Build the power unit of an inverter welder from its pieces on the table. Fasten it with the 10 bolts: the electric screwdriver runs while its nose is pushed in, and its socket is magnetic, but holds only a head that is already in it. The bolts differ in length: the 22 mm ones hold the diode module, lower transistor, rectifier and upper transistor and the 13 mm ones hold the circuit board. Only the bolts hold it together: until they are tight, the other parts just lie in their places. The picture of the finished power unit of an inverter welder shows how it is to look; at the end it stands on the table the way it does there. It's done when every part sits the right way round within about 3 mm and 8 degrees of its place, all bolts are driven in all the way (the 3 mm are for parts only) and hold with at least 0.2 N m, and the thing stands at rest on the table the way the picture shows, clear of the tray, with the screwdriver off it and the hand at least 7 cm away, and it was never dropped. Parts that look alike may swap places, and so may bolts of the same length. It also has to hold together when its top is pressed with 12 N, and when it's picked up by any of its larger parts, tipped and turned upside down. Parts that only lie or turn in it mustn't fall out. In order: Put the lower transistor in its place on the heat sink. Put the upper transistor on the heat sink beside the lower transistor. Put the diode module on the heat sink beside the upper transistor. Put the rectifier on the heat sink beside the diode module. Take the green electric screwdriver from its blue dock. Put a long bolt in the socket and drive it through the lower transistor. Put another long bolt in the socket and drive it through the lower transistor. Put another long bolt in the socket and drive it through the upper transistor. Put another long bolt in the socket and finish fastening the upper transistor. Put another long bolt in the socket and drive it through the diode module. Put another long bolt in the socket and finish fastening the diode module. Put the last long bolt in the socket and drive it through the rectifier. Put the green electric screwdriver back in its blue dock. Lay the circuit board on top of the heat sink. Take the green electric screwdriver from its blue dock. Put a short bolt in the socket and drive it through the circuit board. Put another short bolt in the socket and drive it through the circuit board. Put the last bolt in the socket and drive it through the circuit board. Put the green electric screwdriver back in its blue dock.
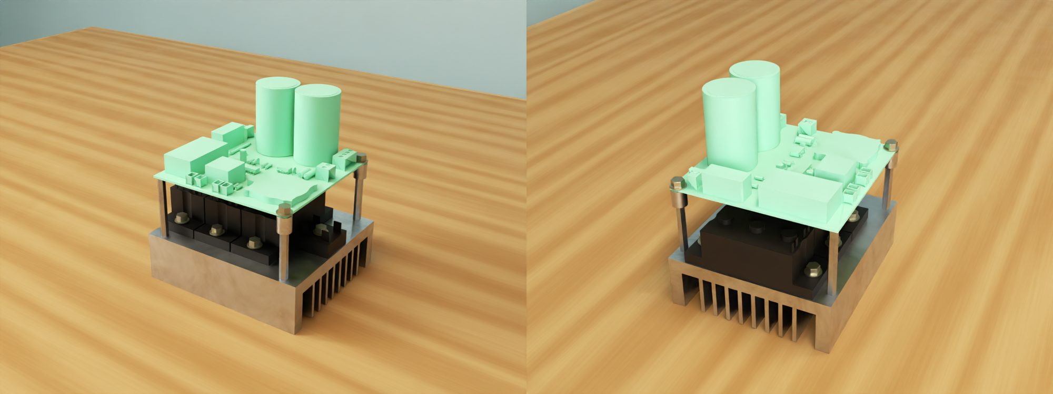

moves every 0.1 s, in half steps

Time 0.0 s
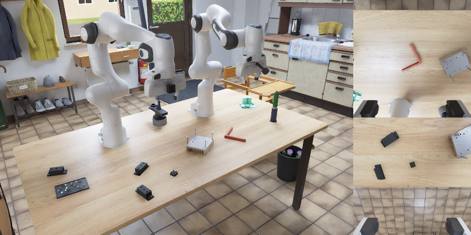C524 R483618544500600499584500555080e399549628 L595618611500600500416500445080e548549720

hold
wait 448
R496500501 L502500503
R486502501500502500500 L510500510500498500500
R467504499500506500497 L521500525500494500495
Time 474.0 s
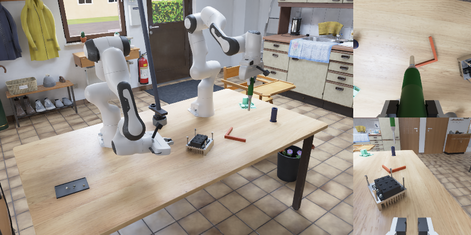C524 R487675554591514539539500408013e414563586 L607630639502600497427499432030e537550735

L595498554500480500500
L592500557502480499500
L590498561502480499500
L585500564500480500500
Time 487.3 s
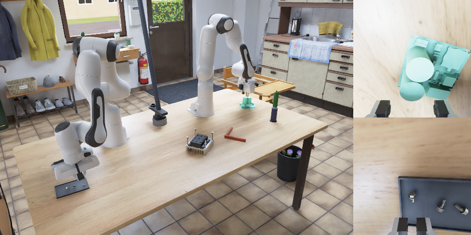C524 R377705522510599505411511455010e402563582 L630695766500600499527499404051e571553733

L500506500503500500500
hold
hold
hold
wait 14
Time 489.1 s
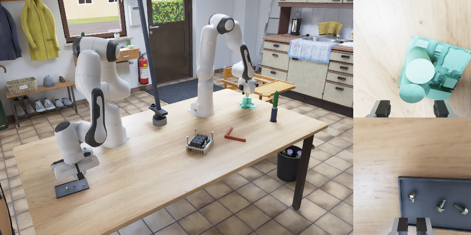C524 R377705522510599505411511455010e402563582 L630696765500600500527500404051e572553733

L500502500
L500512500
L500524500
L500534500
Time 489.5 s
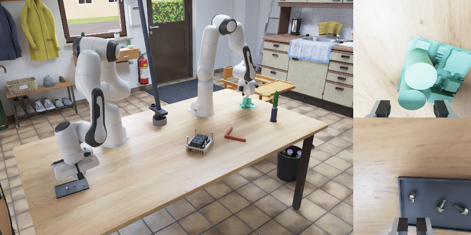C524 R377705522510599505411511455010e402563582 L630699766500600500527500404051e576555732

L500540500
L499536498
L499524498
L499512498
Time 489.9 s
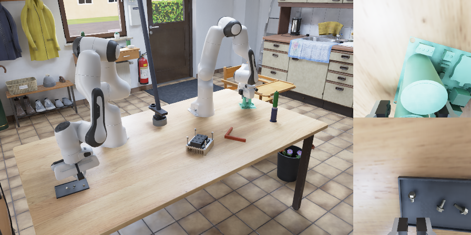C524 R377705522510599505411511455010e402563582 L630705765500600500527500404051e585559731

hold
hold
L500500500500500500460
L500500500500500500460
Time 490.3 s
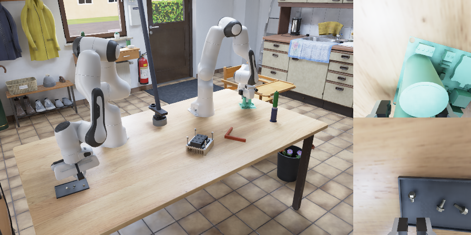C524 R377705522510599505411511455010e402563582 L630706765500600500527500404050e586559731

L500500500500500500460
L500500500500500500464
hold
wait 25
L500496500
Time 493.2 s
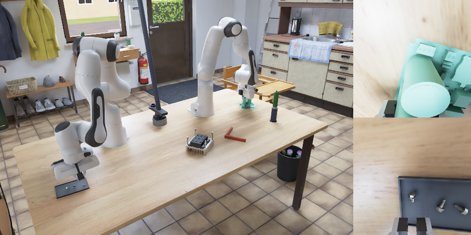C524 R377705522510599505411511455010e402563582 L630706765500600500527500404034e586559731

L500484500
L503468500500502500500
L506448498500512500500
L508432491499524498500
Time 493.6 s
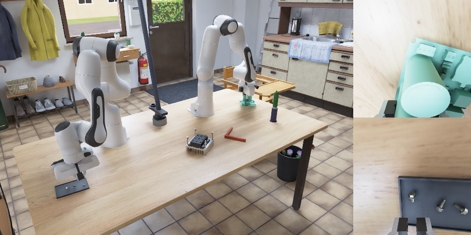C524 R377705522510599504411511455010e402563583 L630698765500600500521500402034e578555731

L515420474497540500500
L522414459498554501500
L526412448500560500500
L529416439499560498500
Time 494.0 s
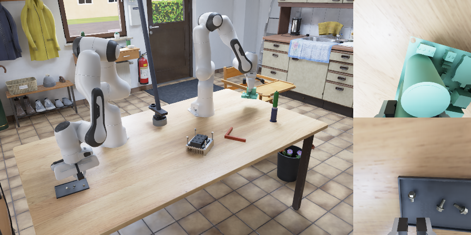C524 R377705522510599504411511455010e401563583 L635680755500600500481500402034e554550738

L534420428498560501500
L535424419498562501500
L535428417500562500500
L530432413500560500500
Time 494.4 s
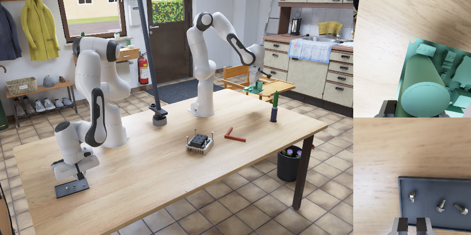C524 R377705522510599505411511455010e402563582 L642664739500600501440501420034e542550741

L525438409498560501500
L521444405497560500500
L516450401498560501500
L509454398500560500500
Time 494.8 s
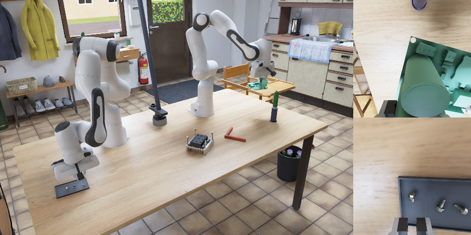C524 R377705522510599505411511455010e402563582 L646653718500600500411500455034e541551743

L504458398500560500500
L497460398497558500500
L489462398498558501500
L484462398498558501500
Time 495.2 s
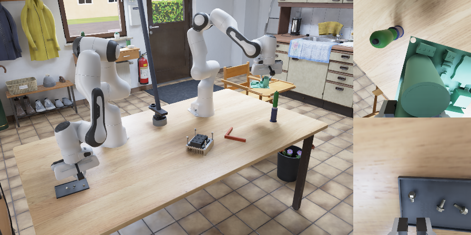C524 R377705522510599505411511455010e402563582 L645644696500600500400500499034e543551743

L480468395500558500500
L475472396497556500500
L470478395498556501500
L465482399500558500500
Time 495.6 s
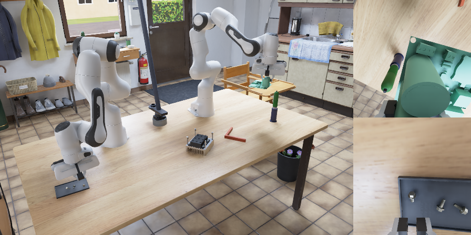C524 R377705522510599505411511455010e402563582 L640639676500600500407500536034e546550741

L459486401500558500500
L454488405498556501500
L447492408498556501500
L442494411498554501500
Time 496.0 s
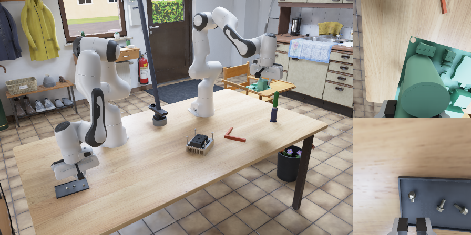C524 R377705522510599505411511455010e402563582 L628637653500600500435500576034e550550737

L437496412498554501500
L431500414500554500500
L425502419500554500500
L422502421498554501500
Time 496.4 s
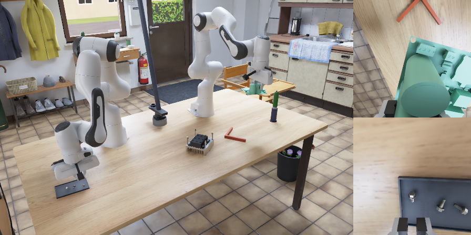C524 R377705522510599505411511455010e402563582 L615637637500600500467500594034e551549732

L419506428498554501500
L416508433500554500500
L412510438500554500500
L410516442500554500500
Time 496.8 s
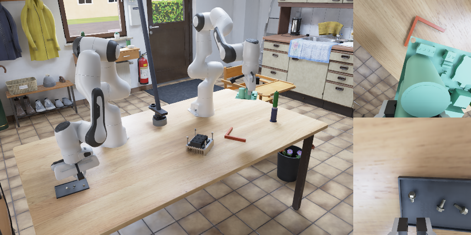C524 R377705522510599505411511455010e402563582 L594639620501600500514500599034e552549726

L407520449500552500500
L405524456501552502500
L403524460500554503500
L403526463498552501500
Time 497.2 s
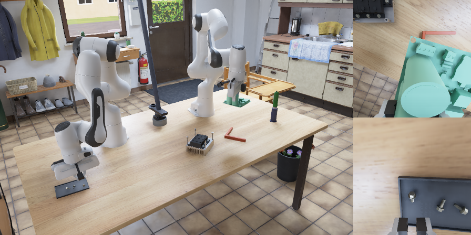C524 R377705522510599505411511455010e402563582 L573644610500600500552500585034e551549720

L401528467500552500500
L401532471500552500500
L401534477500552500500
L401536481500554500500
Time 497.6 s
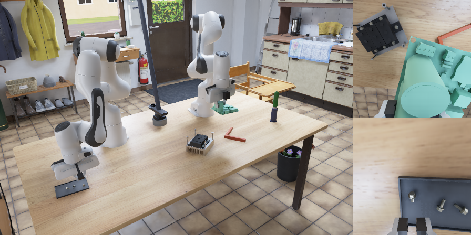C524 R377705522510599505411511455010e402563582 L552652604501600500582499558034e548550713

L403540487501554502500
L404544491501554502500
L403548497500556500500
L404554501500556500500
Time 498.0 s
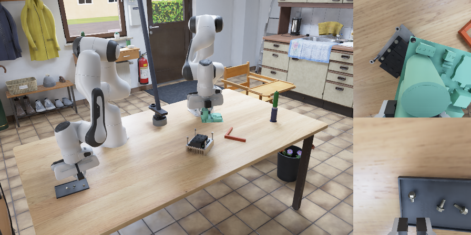C524 R377705522510599505411511455010e402563582 L531662602501600501598499519034e544552706

L411560504498558501500
L425564503498556501500
L452562503500544500500
L480556503500530500500
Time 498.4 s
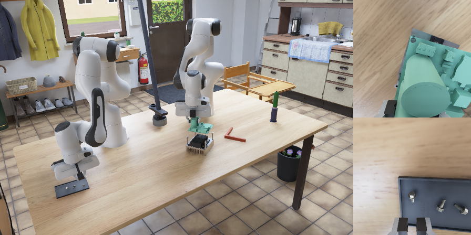C524 R377705522510599505411511455010e402563582 L517675603501600501598499481034e540555696

L496540501
L500526500500502500500
L500510497500500500500
L502502499
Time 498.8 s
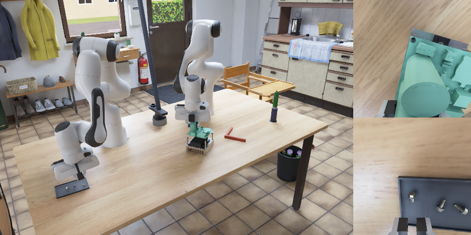C524 R377705522510599505411511455010e402563582 L516680603500600500597500477034e539557692

hold
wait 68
L500500500
L500506500
L499510498
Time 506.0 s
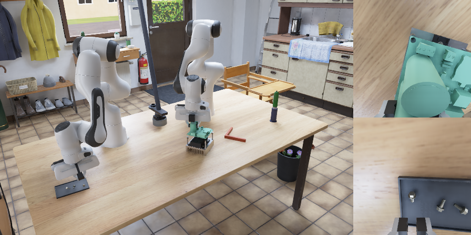C524 R377705522510599505411511455010e402563582 L517681603500600500597500477034e540557692

L499512498
L499508498
L500508500
L500506500
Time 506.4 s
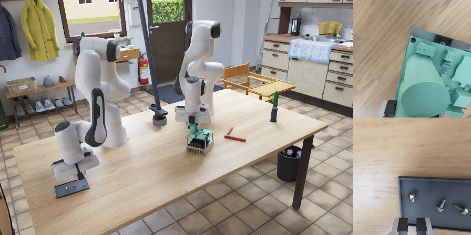C524 R377705522510599505411511455010e402563582 L516683603500600500597500478034e539558690

L501504502
L501502502
L500502500
L500502500
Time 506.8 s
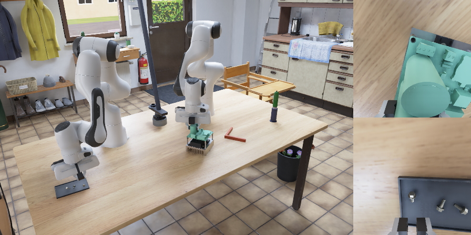C524 R377705522510599505411511455010e402563582 L516684603500600500597500477034e539558690

L500502500
hold
hold
hold
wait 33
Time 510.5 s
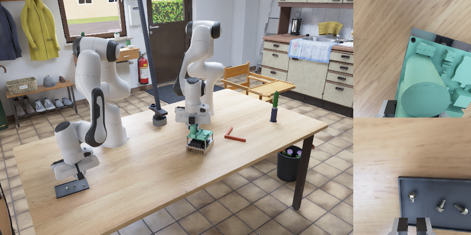C524 R377705522510599505411511455010e402563582 L516684603500600500597500478034e539558690

hold
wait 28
L501500502
L500500503500502500500
hold
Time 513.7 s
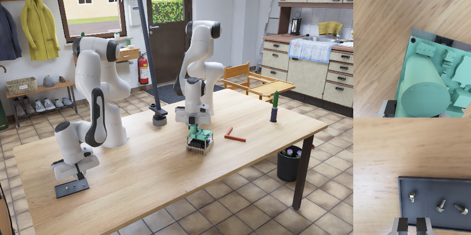C524 R377705522510599505411511455010e402563582 L516684603500600500597500477034e539558690

hold
L499502498
hold
hold
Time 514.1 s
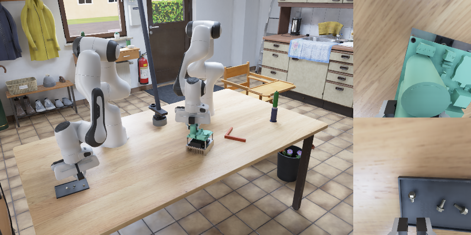C524 R377705522510599505411511455010e402563582 L516684603500600500597500477034e539558690

hold
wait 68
L502500499
L503498500
L503500500
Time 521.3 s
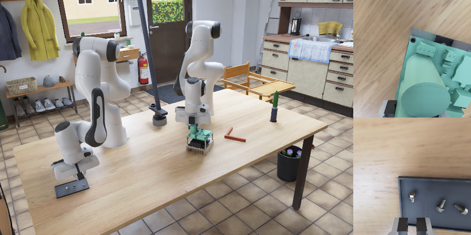C524 R377705522510599505411511455010e402563582 L517684603500600500597500477034e539558690

L502500499500498500500
hold
hold
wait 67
L500500500502500499504
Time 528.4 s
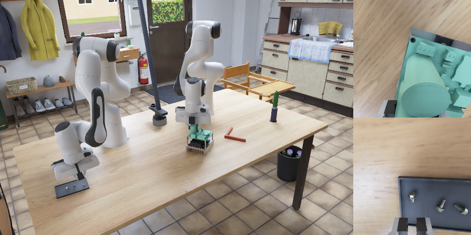C524 R377705522510599505411511455010e402563582 L517684603500600500597500477034e539558690

hold
L500502500500500500514
hold
L501502502500500500487
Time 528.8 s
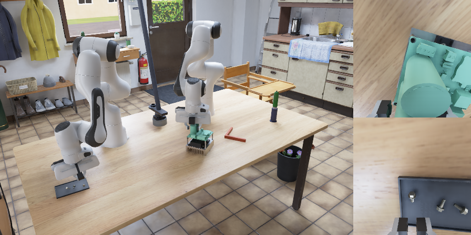C524 R377705522510599505411511455010e402563582 L517684603500600500597500477048e539558689

hold
hold
hold
L500500500500500500509
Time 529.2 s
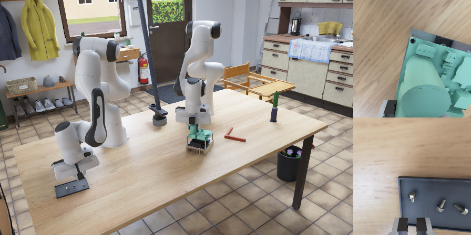C524 R377705522510599505411511455010e402563582 L517684603500600500597500477035e539558690

hold
hold
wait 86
L499490498
L500478497
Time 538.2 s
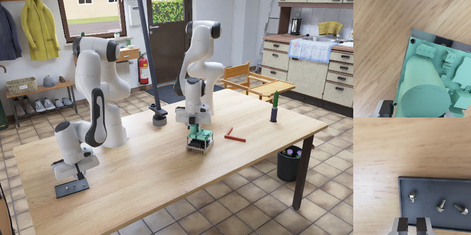C524 R377705522510599505411511455010e402563582 L517684603500600500597500477044e539558690

L500462497
L503450500500498500500
L514436502500482500500
L532426503502460499504
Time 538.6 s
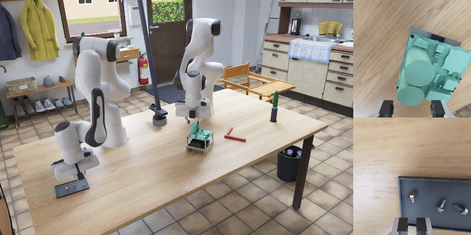C524 R377705522510599505411511455010e402563582 L518673603500600500598500483044e541555697

L558428507502444499500
L578434514500438500500
L594446520500436500500
L600452521500436500500
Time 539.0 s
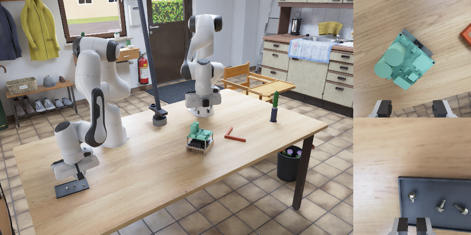C524 R377705522510599505411511455010e402563582 L533659606500600499596500527048e545551710

L602462524501438502500
L602468527501440502500
L604472533502440499503
L605472534502442499500
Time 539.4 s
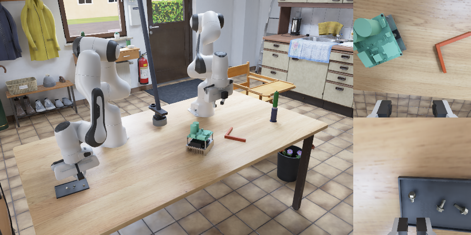C524 R377705522510599505411511455010e402563582 L553652611499600500577501564048e548549720

L603474535502444499500
L601478539502444499500
L598482542502444499496e511500532
L595484544500444500500
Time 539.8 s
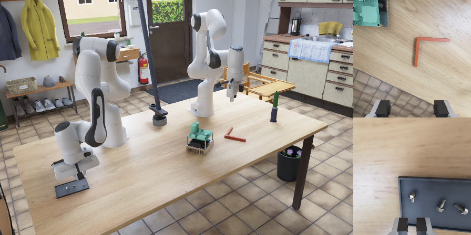C524 R377705522510599505411511455010e402563582 L575647619500600500542500591051e550549727

L593486548500444500500
L595486551500444497500
L598488555500444497500
L597488557502444499500
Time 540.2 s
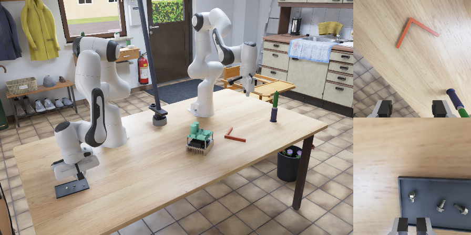C524 R377705522510599505411511455010e402563582 L598643632500600500495500600047e550549732

L596490559500444500500
L592490557500444500500
L591494559502442499500
L589498563502442499500
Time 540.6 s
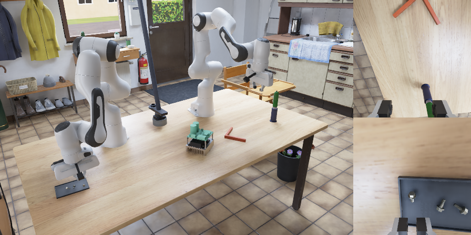C524 R377705522510599505411511455010e402563582 L619641644499600500453500588047e550549734

L587498567502442499500
L587498570500440497504
L584498572500438497500
L580500575500438500500
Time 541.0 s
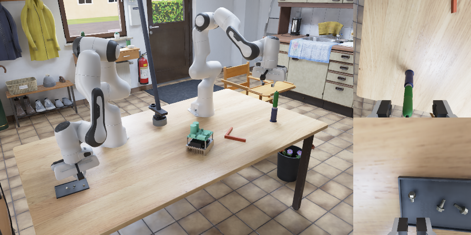C524 R377705522510599505411511455010e402563582 L637641660500600500418500558051e551549733

L578504574500436500497
L577510577502432499500
L570518575502432499500
L561526569502432499500
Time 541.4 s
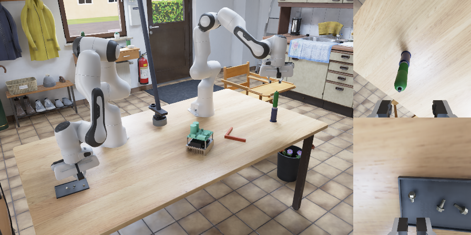C524 R377705522510599505411511455010e402563582 L654643677499600500401499510048e555550730

L544536549502442499500
L525546527500460497500
L510544510500478497500
L504534505
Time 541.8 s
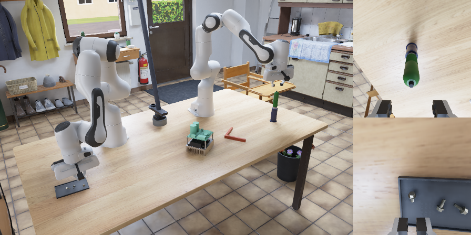C524 R377705522510599505411511455010e402563582 L660652684500600500403500477048e560550725

L501518502500500500500
L499508498
hold
hold
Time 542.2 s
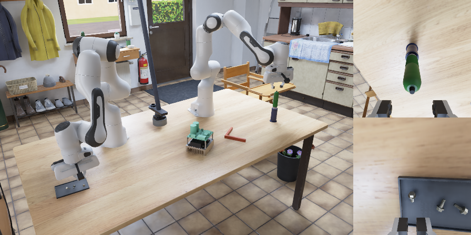C524 R377705522510599505411511455010e402563582 L660654684500600500403500477048e561550724

hold
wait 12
L500508500
L501518502
L498534501
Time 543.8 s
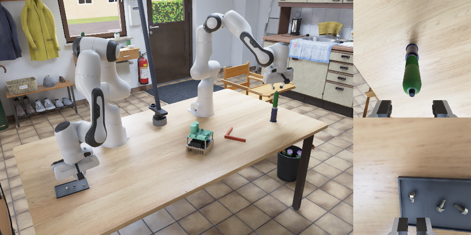C524 R377705522510599505411511455010e402563582 L661656684500600500403500477048e562551723

L497546500
L499550498
L502546499
L503534500
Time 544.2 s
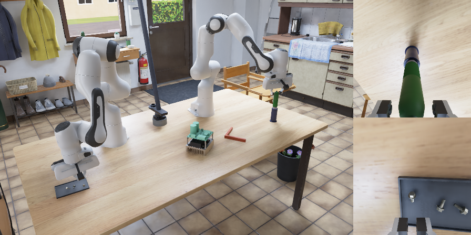C524 R377705522510599505411511455010e402563582 L660666684500600500403500477048e567552719

L501522502
L500512500
L498508501
L500506500
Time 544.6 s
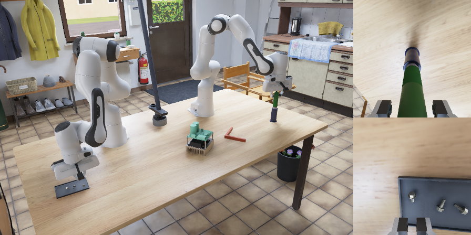C524 R377705522510599505411511455010e402563582 L660670684500600500403500477048e568552717

L500506500
L499506498
L500504500
hold
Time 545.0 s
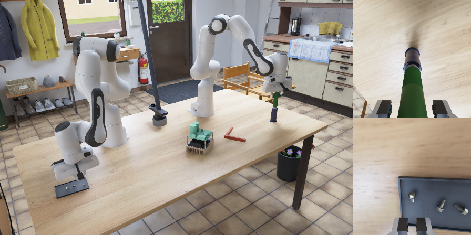C524 R377705522510599505411511455010e402563582 L661670684500600500403500477048e569553716

L498504501500500500460
L498504501500500500460
L498504501500500500460
L500504500500500500469
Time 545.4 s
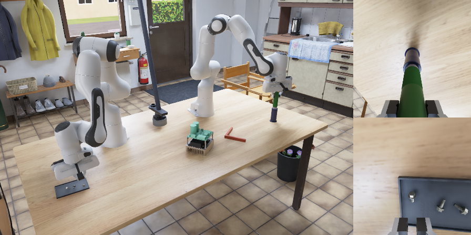C524 R377705522510599505411511455010e402563582 L661670684500600500403500477030e568553716

hold
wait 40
R503508500500502500500
R503518500500504500500
R503524500
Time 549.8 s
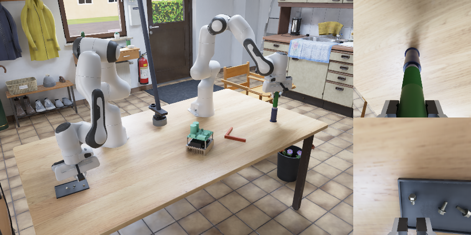C524 R377706522510599504411511456010e402564581 L661670684500600500403500477030e569553716

R503524500
R501520502
R500514500
R502510499
